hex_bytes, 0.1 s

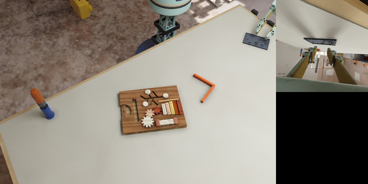R 747 1048 1117, -62 36 -70, 75 0 -67, 50. Base. Camera 1103, -1 83 55, 100 1 0

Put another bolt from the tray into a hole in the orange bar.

8498048147FA7EF7F4B73800800800
